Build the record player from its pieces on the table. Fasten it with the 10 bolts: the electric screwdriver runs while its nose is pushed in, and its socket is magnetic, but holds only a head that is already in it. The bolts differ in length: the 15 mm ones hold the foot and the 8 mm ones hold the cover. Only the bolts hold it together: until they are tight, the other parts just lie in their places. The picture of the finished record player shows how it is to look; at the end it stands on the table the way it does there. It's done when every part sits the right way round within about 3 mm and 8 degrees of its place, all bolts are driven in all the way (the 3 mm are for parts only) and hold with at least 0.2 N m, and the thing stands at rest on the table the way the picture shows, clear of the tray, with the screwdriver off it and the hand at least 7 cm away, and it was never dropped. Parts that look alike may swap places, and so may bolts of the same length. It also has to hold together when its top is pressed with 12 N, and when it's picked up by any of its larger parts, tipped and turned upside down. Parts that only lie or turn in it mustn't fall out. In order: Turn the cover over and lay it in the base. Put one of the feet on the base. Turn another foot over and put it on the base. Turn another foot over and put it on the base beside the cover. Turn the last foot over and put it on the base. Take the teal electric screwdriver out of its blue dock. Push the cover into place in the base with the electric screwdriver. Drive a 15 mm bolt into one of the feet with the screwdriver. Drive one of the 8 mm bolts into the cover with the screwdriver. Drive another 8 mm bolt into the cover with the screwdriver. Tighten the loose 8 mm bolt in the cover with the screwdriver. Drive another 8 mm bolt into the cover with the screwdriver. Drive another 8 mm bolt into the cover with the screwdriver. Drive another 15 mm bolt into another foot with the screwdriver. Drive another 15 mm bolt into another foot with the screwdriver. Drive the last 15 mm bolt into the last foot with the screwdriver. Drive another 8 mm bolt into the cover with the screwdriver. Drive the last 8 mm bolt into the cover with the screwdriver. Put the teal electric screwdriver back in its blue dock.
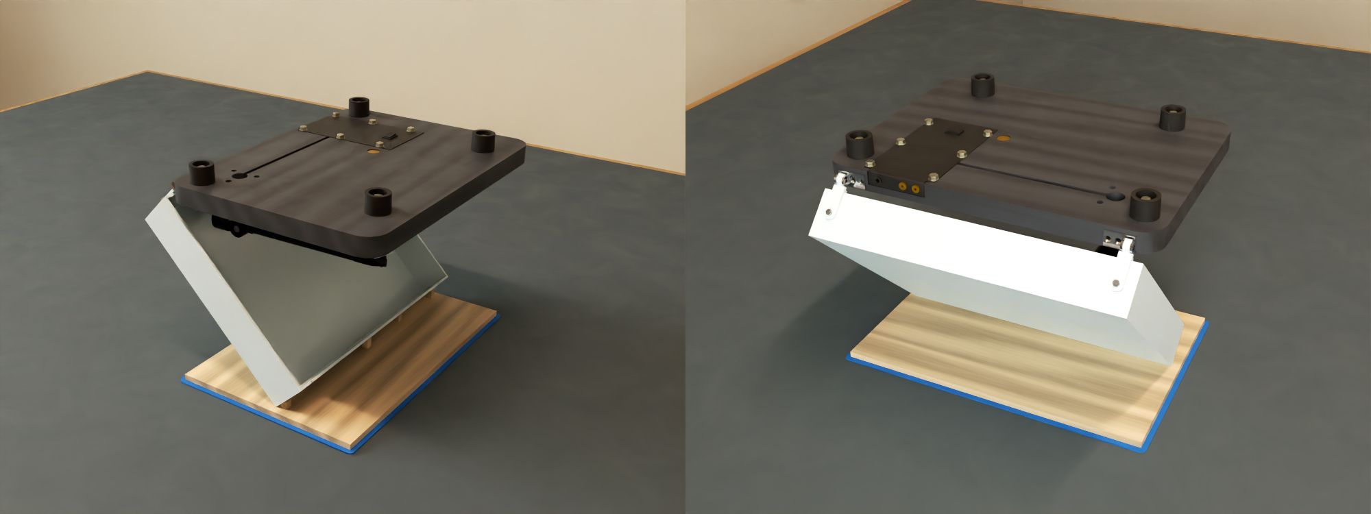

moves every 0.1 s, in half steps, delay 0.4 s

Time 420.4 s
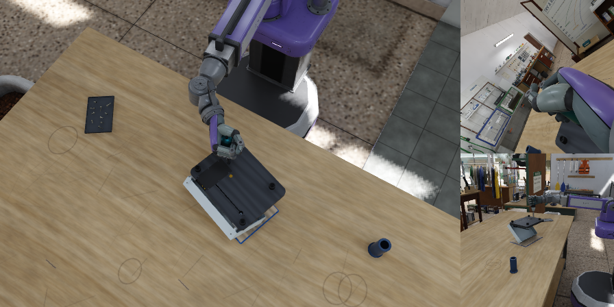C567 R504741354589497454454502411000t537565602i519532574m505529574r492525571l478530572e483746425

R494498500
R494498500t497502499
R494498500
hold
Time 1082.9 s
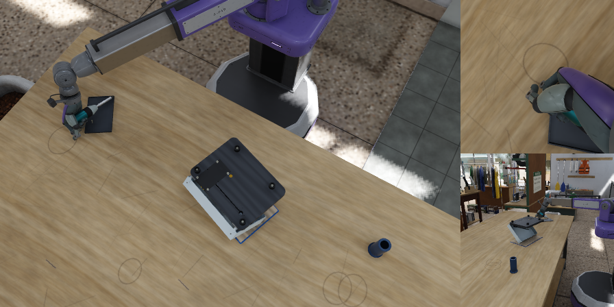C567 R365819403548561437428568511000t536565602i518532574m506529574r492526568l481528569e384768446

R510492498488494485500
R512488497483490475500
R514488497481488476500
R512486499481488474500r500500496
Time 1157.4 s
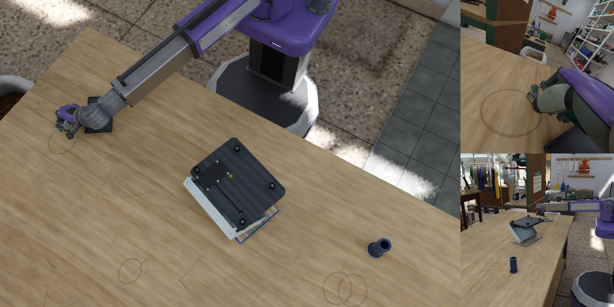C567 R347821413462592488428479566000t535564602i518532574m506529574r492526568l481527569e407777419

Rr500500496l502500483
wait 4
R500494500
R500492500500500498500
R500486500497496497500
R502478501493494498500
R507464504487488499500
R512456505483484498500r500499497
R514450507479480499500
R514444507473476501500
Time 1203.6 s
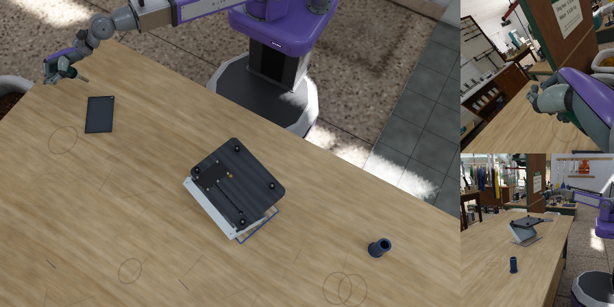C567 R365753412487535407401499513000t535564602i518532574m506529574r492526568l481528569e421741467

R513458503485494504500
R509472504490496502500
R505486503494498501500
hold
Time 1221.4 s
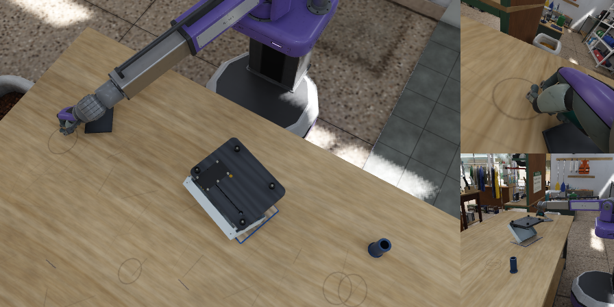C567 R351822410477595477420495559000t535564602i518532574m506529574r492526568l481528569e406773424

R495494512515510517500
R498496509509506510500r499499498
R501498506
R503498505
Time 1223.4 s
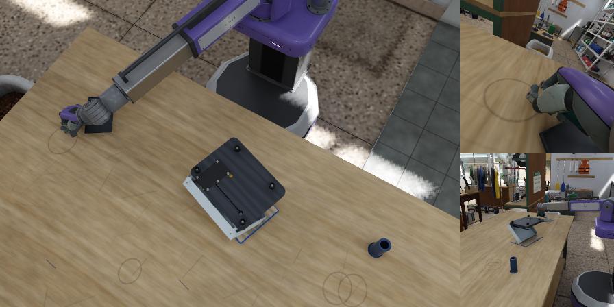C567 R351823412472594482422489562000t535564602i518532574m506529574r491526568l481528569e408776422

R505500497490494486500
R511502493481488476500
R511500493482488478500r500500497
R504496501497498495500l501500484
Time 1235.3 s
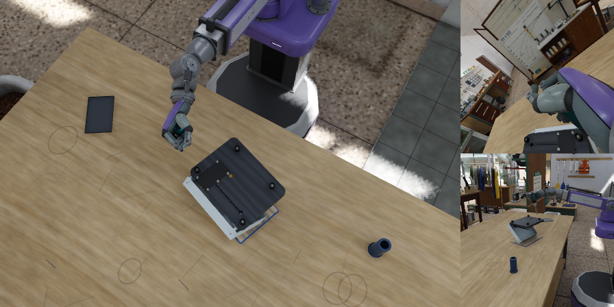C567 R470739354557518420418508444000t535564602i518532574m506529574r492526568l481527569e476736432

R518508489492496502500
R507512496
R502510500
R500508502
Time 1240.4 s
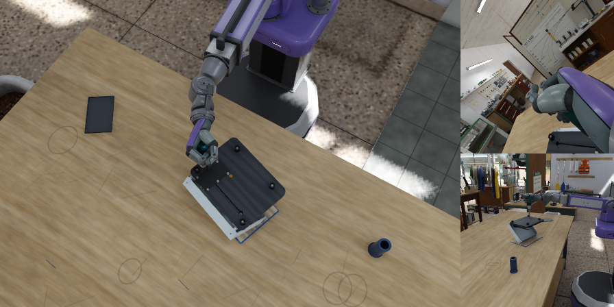C567 R485739344565506424424494435000t535564602i518532574m506529574r492526568l481528569e484744423

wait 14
R500502502l502500483
R501504504
R501506504
R499504502
R498504500
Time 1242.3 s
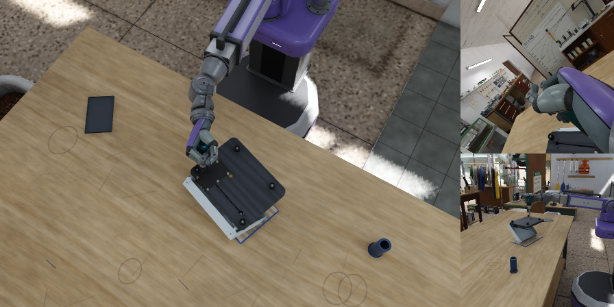C567 R485739344565506424424495435000t535564602i518532574m506529574r492526568l481528569e484744423

Rl501500484
hold
R500504502
hold
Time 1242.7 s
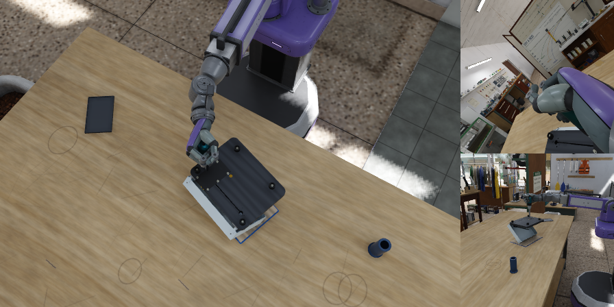C567 R486740344565507424424494435000t535564602i518532574m506529574r492526568l481528569e484744424

hold
R498502500r499500497
R498504500
hold
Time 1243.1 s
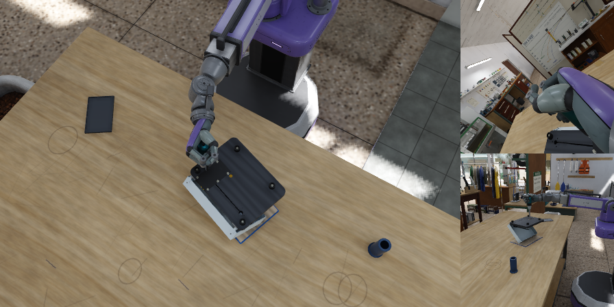C567 R486740344565507424424494435000t535564602i518532574m506529574r492526568l482528569e484744424

hold
hold
R499504502
hold
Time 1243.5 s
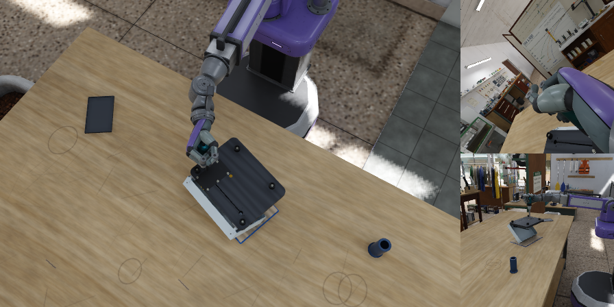C567 R486741344565507424424494435000t535564602i518532574m506529574r492526568l481528569e484744423

hold
R500504500
Rr499500498
hold
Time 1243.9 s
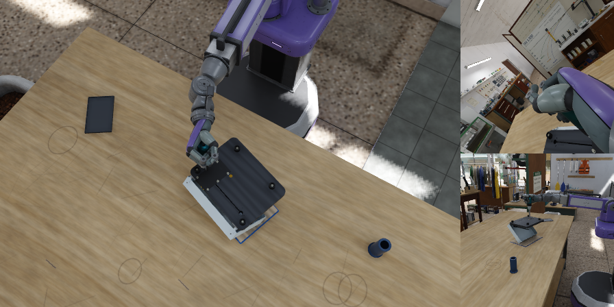C567 R486741344565507424424495435000t535564602i518532574m506529574r492526568l481528569e484745424

R499504502
hold
hold
R500504500
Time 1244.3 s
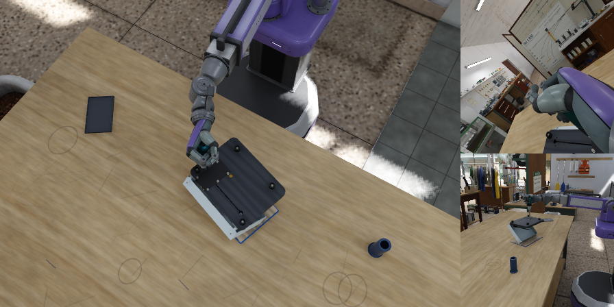C567 R486741344565507424424495435000t535564602i518532574m506529574r492526568l481528569e484745423

hold
R498504500
hold
R499504502
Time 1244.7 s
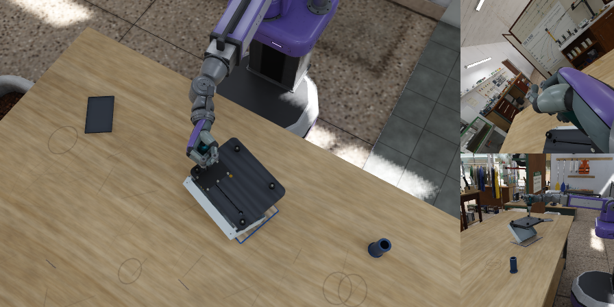C567 R486741344565508424424495435000t535564602i518532574m506529574r492526568l481528569e484745424

hold
hold
R500504500
Rr500500499
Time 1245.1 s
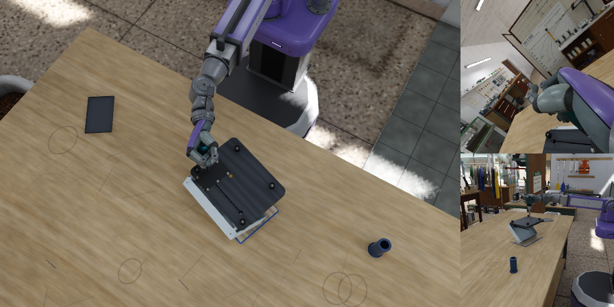C567 R485742344565508424424495435000t535564602i518532574m506529574r492526568l482528569e484745423

hold
hold
Rr499500500
hold
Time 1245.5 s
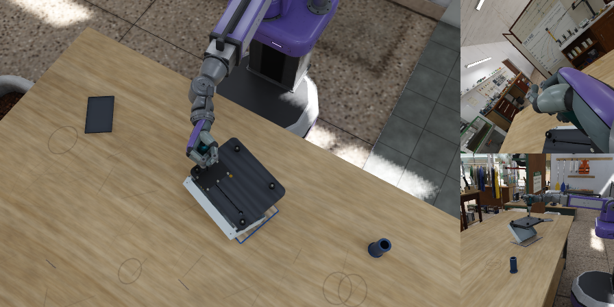C567 R486742344565508424425494435000t535564602i518532574m506529574r492526568l482528569e483745424

hold
hold
hold
hold
hold
Rl500500484
hold
hold
hold
hold
Rl501500484
hold
hold
Rr500500499
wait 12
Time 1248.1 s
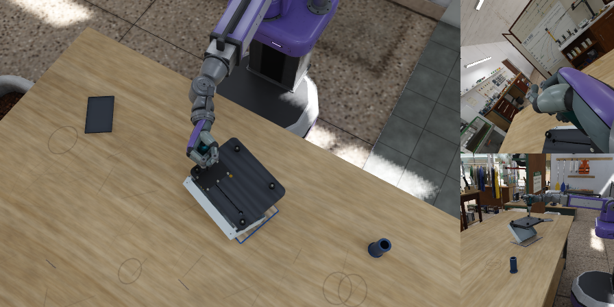C567 R486742344565508424424494435000t535564602i518532574m506529574r492526569l482528569e484745424

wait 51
R498500500
R500496500
R502490501
R508484500497498497500
R519478495498496499500
R534472489498494500500
R554472484499490502500
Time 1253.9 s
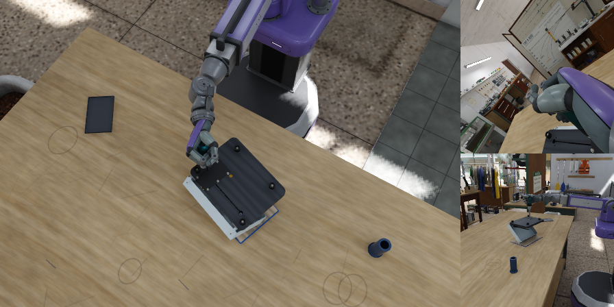C567 R485741344565508424424494435000t535564602i518532574m506529574r492526569l482528569e484745423

R569476478499486502500
R586482472499482504500
R595488469499482504500
R603492467499482504500r499500498
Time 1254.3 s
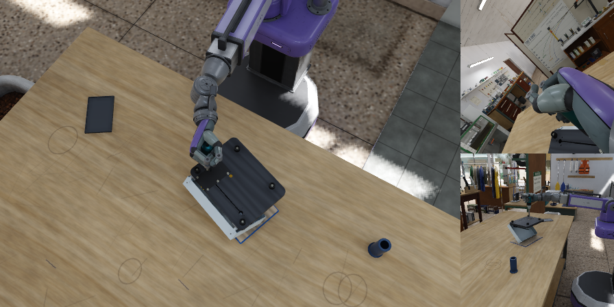C567 R489738343567507426426494433000t535564602i518532574m506529574r492526569l481527569e486742422

R607496466499480504500
R605500467499480502500r500500497
R603502467499482502500r500500497
R603506467498484500500
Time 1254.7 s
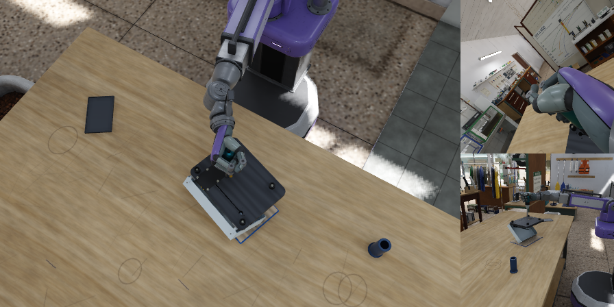C567 R506735337574508433434492426000t535564602i518532574m506529574r492526569l481527569e494740415

R603508467500484500500
R605510465500484500500
R603510465500484502500r500500497
R603510467502484500500
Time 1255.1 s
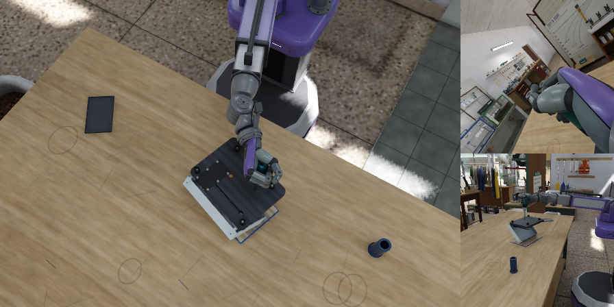C567 R528735330582508443444490418000t535564602i518532574m506529574r492526569l481527569e506740406

R604512469502486501500r500500496l501500484
R604514469502486501500
R604516469502486501500
R601516468502486500500
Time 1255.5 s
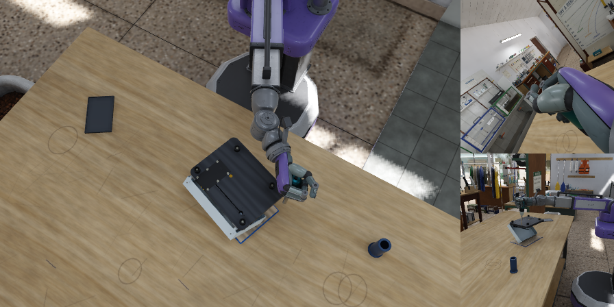C567 R549737323588507452453489412000t535564602i518532574m506529574r492526569l481527569e519742396

R603516467502488500500l502500484
R603516465502488501500
R603516467504488501500r500501496
R603518467504488499500
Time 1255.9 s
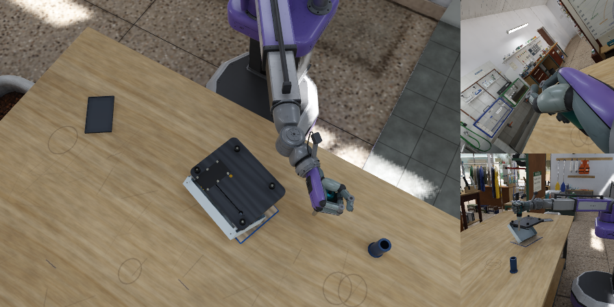C567 R571741316592507462462491408000t535564602i518532574m506529574r492526569l480527569e533744386

R601518468503488497500
R600522470502490500500
R591524475502492500500
R576528481502492500500
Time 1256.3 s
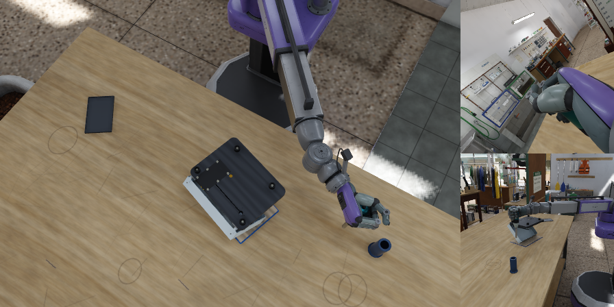C567 R592744309595507470471492405000t535564602i518532574m506529574r492526569l481527569e548747376

R556528484502494500500
R537530491502496500500r499500495
R520526497
R506518500
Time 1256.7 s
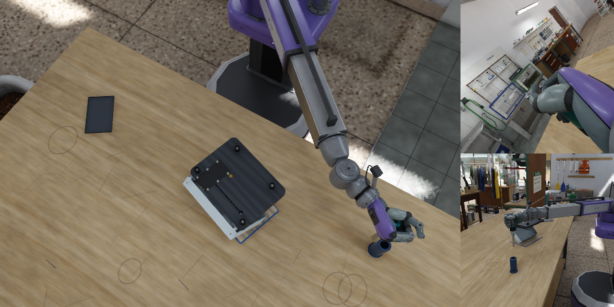C567 R612749303597506477478494403000t535564602i518532574m506529574r492526569l481527569e563751366

R500508502
R499502502
Rr500500495
hold
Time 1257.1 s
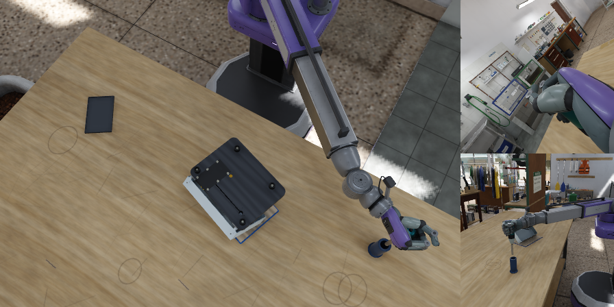C567 R621756300598505480481495402000t535564602i518532574m506529574r491526569l481527569e570757362

hold
hold
hold
hold
hold
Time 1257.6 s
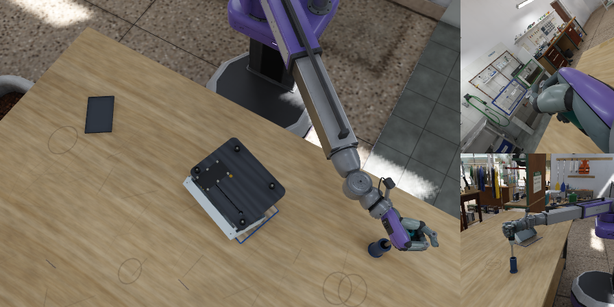C567 R621757300598505480481495402000t535564602i518532574m506529574r492526568l481527569e570758362

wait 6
Rr500499495
hold
hold
R499498504r500500495
R499504504
R500514506
R499528504
R499542504
R499550504
R499550504
R499552502
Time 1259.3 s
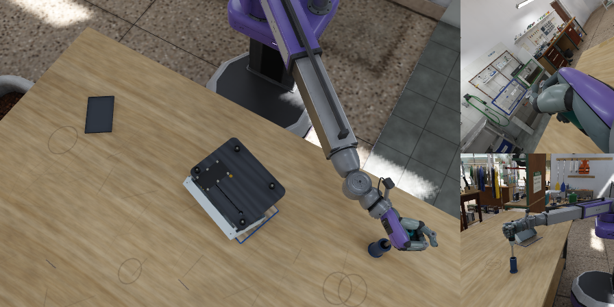C567 R621759301598505480481495402000t535564602i518532574m506529574r492526568l481527569e570760362

R499548502r500501495
R499542502
R501530504
R500520502
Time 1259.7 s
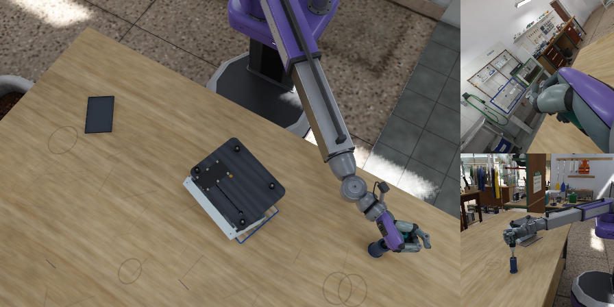C567 R621769301598505480481495402000t535564602i518532574m506529574r492526568l481527569e570768363

R500510502
R499502502
hold
hold
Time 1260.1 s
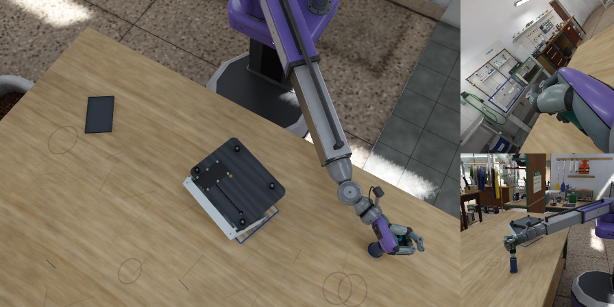C567 R621778301598505480480495402000t535564602i518532574m506529574r492526568l481527569e570776362

hold
hold
R500498502
R500500502
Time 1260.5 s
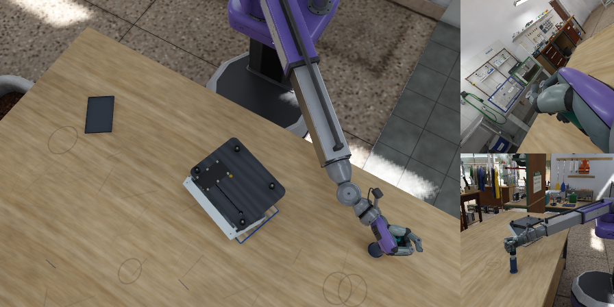C567 R621780301598505480481495402000t535564602i518532574m506529574r492526568l481527569e570778362

R499504502
R499504502r499500495
R499504502
R500504502
R499504502
R499496502500500500500
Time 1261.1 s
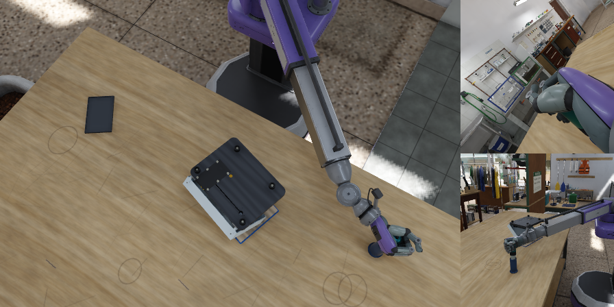C567 R621781301598505480481495402000t535564602i518532574m506529574r492526568l481527569e570779362

hold
hold
hold
hold
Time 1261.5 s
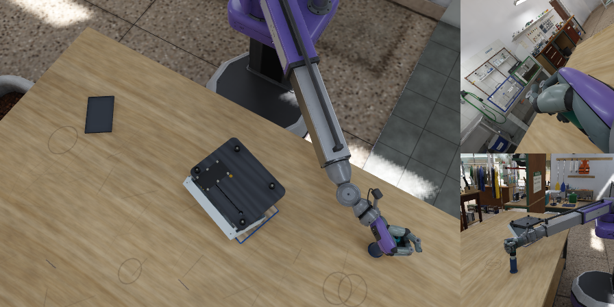C567 R622781301598506481481495402000t535564602i518532574m506529574r492526568l481528569e570779362

hold
hold
Rr500500494
hold
hold
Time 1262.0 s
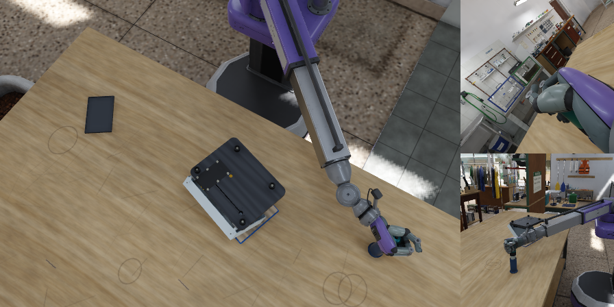C567 R621781301598505480481495402000t535564602i518532574m506529574r492526568l481527569e570779362

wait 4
Rt501502500i501501502m500500501r500500501l501501498
Rt509506498i502509515m499505509r500501504l501501499
Rt521516492i504528529m499521528r498510519l498505507
Rt525524483i506548531m499544537r496530532l493518518
Rt519524479i503541519m499554529r495548533l489534522
Rt506518482i501528506m500541514r497544522l488538517
Rt502508492i499513501r499528509l493527507
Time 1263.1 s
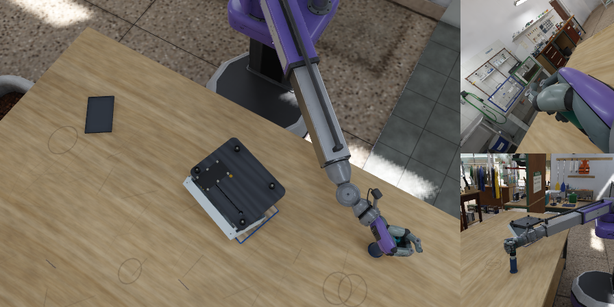C567 R621781301598505481481495402000t541568602i520537584m505532580r492527572l480529572e570779362

Rt500504497i500507500m500509501r500512503l498515502
Rt500500501m500504500r500508500l499507500
Rt499500500
hold
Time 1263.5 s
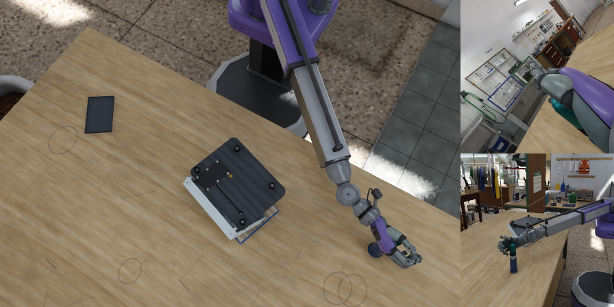C567 R621781301598505480481495402000t565594580i524584609m505587616r487575610l468566596e570779362

hold
R495498503
R487498505
R473498507
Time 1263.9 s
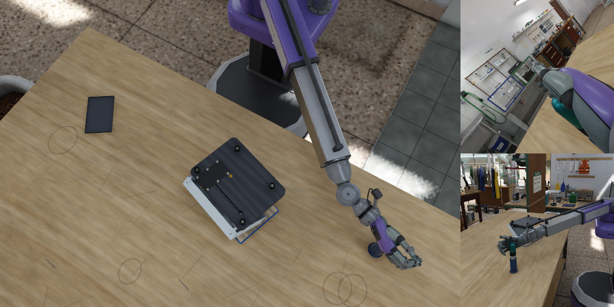C567 R621781301598505480481495402000t564595580i524589609m505593616r487586611l467576596e570779362

R461498508
R447496510
R438496514
R433488521
R435480527
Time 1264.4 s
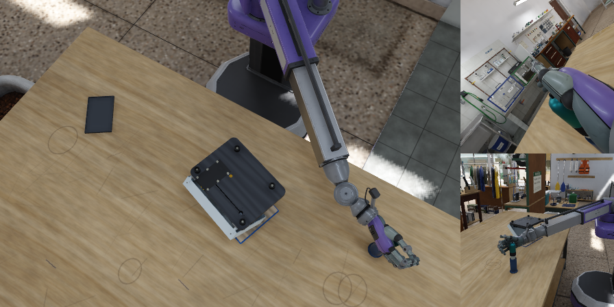C567 R619781302598505480481495402000t564595579i524589609m505593616r487586611l467576596e568779363

R443466537
R451454543
R463436555
R472426561502498500500
